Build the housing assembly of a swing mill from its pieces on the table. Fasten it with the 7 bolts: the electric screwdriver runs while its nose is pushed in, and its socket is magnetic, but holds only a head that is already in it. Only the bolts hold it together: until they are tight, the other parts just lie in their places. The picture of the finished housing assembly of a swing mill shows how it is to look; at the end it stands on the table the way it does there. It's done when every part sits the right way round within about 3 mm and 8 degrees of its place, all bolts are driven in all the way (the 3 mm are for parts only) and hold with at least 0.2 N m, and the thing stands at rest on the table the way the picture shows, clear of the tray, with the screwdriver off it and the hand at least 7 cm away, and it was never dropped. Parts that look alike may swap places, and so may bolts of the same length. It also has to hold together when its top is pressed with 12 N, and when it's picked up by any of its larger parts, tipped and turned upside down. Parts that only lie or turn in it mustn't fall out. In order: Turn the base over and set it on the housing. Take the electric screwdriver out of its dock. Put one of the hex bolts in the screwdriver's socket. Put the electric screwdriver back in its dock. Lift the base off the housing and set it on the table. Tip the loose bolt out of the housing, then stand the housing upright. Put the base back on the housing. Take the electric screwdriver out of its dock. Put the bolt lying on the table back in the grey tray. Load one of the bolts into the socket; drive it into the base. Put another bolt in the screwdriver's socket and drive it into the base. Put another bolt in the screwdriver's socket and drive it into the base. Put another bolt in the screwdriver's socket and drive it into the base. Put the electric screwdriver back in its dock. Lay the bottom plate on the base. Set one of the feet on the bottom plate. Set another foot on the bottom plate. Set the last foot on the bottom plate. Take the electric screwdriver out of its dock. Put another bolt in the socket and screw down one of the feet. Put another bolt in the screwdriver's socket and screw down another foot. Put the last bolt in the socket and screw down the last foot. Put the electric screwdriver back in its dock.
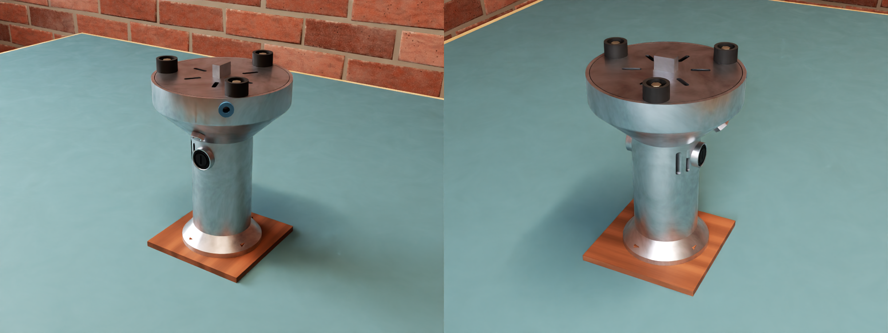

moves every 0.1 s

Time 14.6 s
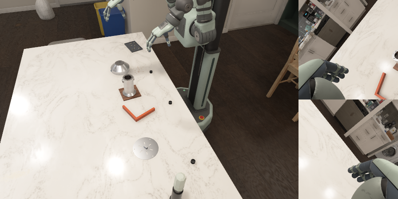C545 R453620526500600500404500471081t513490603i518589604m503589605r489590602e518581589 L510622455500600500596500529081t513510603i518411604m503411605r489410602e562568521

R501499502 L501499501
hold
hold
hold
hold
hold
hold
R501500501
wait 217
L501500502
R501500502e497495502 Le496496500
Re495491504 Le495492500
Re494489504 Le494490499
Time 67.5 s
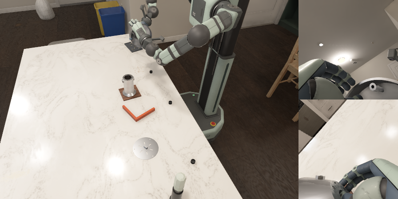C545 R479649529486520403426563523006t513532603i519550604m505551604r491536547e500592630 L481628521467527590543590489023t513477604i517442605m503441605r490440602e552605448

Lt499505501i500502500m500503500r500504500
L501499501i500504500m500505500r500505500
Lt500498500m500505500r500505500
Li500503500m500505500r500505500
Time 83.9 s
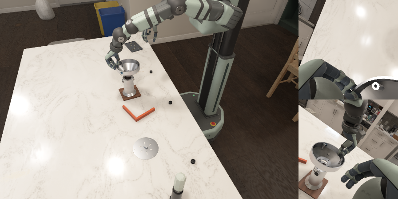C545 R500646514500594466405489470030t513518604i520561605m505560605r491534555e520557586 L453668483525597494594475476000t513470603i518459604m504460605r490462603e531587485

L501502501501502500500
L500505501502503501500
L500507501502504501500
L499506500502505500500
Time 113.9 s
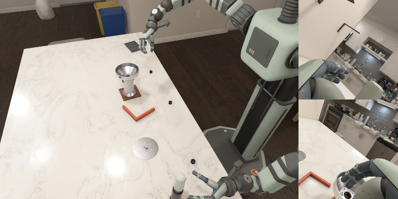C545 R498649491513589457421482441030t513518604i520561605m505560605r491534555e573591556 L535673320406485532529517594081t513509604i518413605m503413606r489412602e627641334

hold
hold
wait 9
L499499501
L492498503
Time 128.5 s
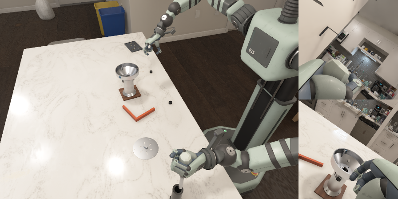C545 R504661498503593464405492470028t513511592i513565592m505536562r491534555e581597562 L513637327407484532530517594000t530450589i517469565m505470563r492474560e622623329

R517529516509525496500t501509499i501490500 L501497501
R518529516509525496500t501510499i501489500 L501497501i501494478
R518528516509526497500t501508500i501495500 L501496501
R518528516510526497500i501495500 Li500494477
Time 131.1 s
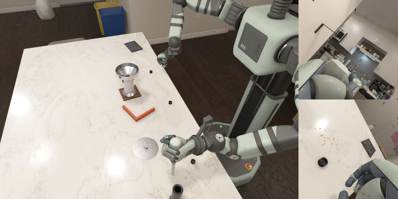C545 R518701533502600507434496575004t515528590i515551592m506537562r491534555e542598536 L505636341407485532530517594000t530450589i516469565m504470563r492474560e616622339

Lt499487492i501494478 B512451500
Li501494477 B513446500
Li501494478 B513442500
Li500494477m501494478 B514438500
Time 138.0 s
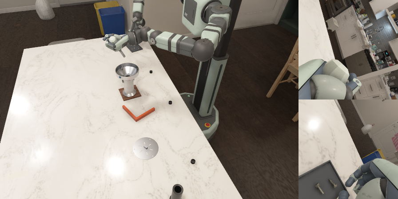C545 R466704623502600506434497575004t515528590i515551592m506537562r491534555e487600628 L446618468404480520527451583000t530450588i517470565m505471563r492474560e555614435

R502504500 L496513547525499494500e467536525
R501504500 L496519545524500494500r500490478
R501503499 L496523542523500494500
R502503499 L496525539522499495500i501494477
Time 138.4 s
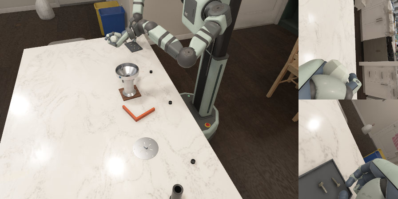C545 R466706623502600506434496575004t515528590i515551592m506537562r491534555e487602627 L444626485403481513523426563000t530450588i516469565m505471563r493474560e542631447

R502502500 L497529537521500495500i501494478
R502502500 L497532535519500495500
R501502499 L498534532518500496500
R501502500 L498537531517500496500
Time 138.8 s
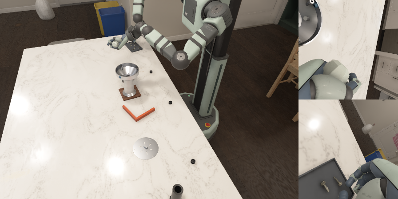C545 R466707623502600506434497575004t515528590i515551592m506537562r491534555e486603626 L442643502401485507517408535000t530450588i517470565m505472562r493475559e538642458

R501502500 L497538531516500496500r499489478
R502503501 L497538532516500496500
R502502500 L498538529515500497500
R502501499 L498539526513500497500i500494478
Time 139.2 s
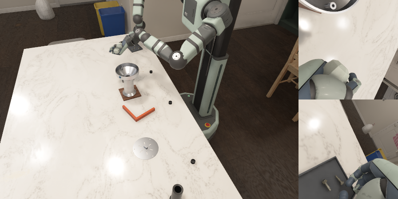C545 R466709623502600506434497575004t515528590i515551592m506537562r491534555e486604626 L440661515401488503512402513000t530450588i517470565m505472562r492475559e536646464

R501501498 L499540522512500497500
R501501499 L500539519511500497500i500494477
R502501499 L500537515509500497500i500494478
R502501499 L500532513508501498500
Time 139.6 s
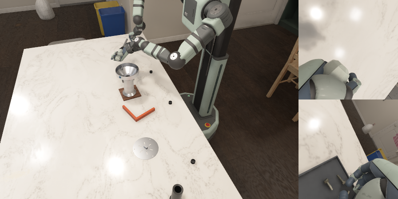C545 R466710623502600506434497575004t515528590i515551592m506537562r491534555e486604625 L439678523400491501509400498000t530450588i517470565m505472562r492475559e535651471

L501526511507501499500i500494477
R502500499 L501521508505500498500i500494478
L501514505504500498500m500493478
L501509503i500494477
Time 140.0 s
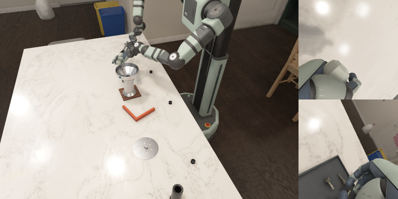C545 R467710622502600506434497575004t515528590i515551592m506537562r491534555e486605625 L438687527400492501507401491000t530450588i516470565m504472562r492475559e536654475

Li500494478
L502499500501500500500
Li500494477r500489478
Li500494478
hold
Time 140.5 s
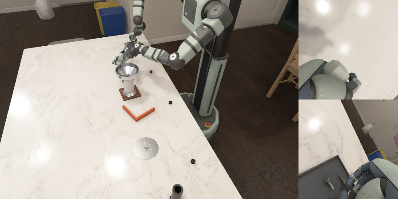C545 R467710622502600506434497575004t515528590i515551592m506537562r491534555e486605625 L438688527400492501508401490000t530450588i516470565m505472562r493475558e536654475

Li500494477m501492479
Li500494478
hold
L501498500501500499500
hold
Li501494478
Li501494477
Li501494478
hold
Li500494477
Li500494478
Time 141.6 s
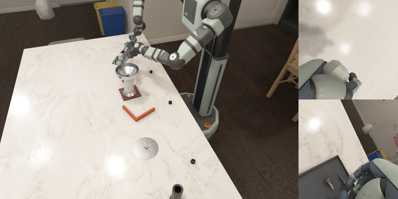C545 R467710622502600506434497575004t515528590i515551592m506537562r491534555e486605625 L438687527400492501507401490000t531450588i517470565m505472562r493475558e536654475

R500501499
R497504497 Li500494477
R494505495 Li500494478
R494506494500501501500
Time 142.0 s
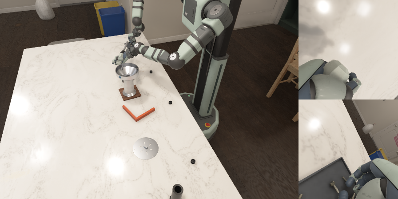C545 R464712621502600506434496575004t515528590i515551592m506537562r491534555e485606623 L438687527400492501507401490000t531450588i517470565m505472562r493475558e536654475

R496507495 Li500494477
R499506497 Li500494478
R501504499
Li500494477
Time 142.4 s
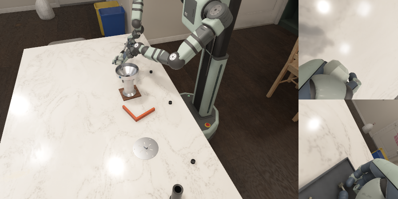C545 R463715620501600506435496576004t515528590i515551592m506537562r491534555e485609621 L438687527400492501507401490000t531450588i517470565m505472562r493475558e536654475

Li500494478
R501499499
Li500494477
Li500494478
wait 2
R501500499
hold
R501500500
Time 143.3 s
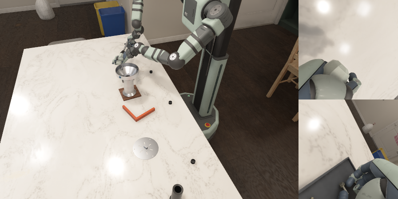C545 R463716620501600506435496576004t515528590i515551592m506537562r491534555e485609621 L438687527400492501507401490000t531450588i516470565m505472562r493475558e536654475

R501501500
hold
R502500499
Li501494478
hold
Rt500501500 Li501494477
Rt500504499i500498499 Li500494478
Rt500506498i501495498m500500498r500500498
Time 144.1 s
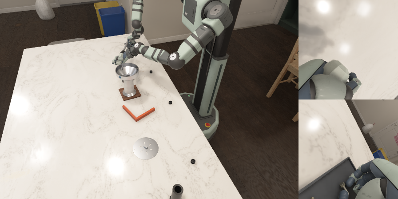C545 R463716620501600506435496576003t515529590i515551591m506537562r491534555e485610621 L438687527400492501507401490000t531450588i517470565m505472562r493475558e536654475

Rt500507497i501494497m500500497 Li500494477
R501500500r500500497 Li500494478
R501500500t500496502i500502502m500500502r500500502 Lt498487492
Ri499503503m500500502r500500502 Li500494477
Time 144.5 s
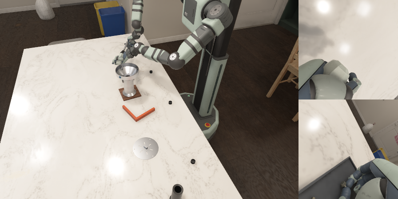C545 R463716620501600506435496576000t515533588i516547590m506537560r491534553e485610621 L438687527400492501507401490000t531450588i517470565m505472562r493475558e536654475

Rt500494503 Li500494478
Ri499504503m499500501
Li500494477
Rt499497502 Li500494478
Ri499504502
Li500494477
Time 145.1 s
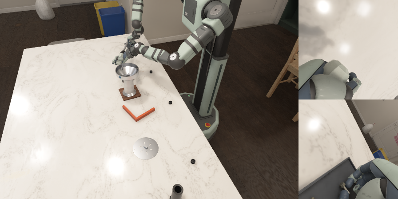C545 R463716620501600506435496576001t514529590i515549592m505537562r491534555e485610621 L438687527400492501508401490000t531450588i517470565m505472562r493475558e536654475

Rt500495502i499506502 Li500494478
R502500500
Ri499506502
Rt500496501i499504501
Lm500492480
Ri499502501
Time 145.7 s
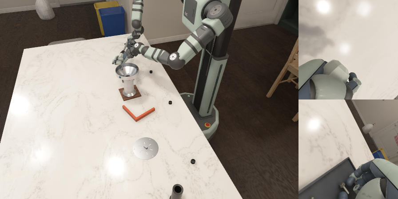C545 R463716620501600506435496576007t514526591i515554592m505537562r491534555e485610621 L438687527400492501507401490000t531450588i517470565m504472562r493475558e536654475

hold
Rt500503499i500498499
R501500500t501506498i501495498m500500498r500500498
Rt501508497i502493497m500500497 Li501494478
Ri501494497r500500497
R502499499m501500497 Lm501492480
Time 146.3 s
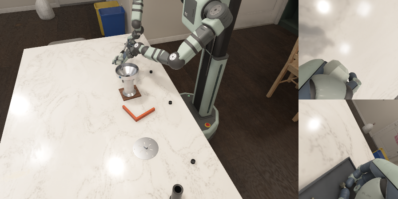C545 R463716620501600506435496576000t515532589i516548590m505537560r491534553e485610621 L438687527400492501507401490000t531449588i517470565m504472562r493475558e536654475

R502499499t500502499i500498499r500500498
Rt500502499i500498500m500500497r500500498 Li500494478r499489479
R501499500t500503499i500497500r500500498 Li500494477
Rm500500497r500500498 Li500494478
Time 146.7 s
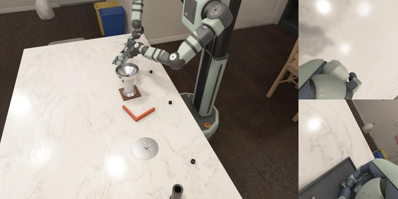C545 R463716620501600506435496576000t515533588i516547590m505537557r491534551e484610621 L438687527400492501507401490000t531449588i517470565m505472562r492475558e536654475

Rt500503499i501496499r500501498
Rt500504499m500500498r500501498
Rt500500501i500499500m500500498r500501498
Rt500499501i500501500m500500499r500500499
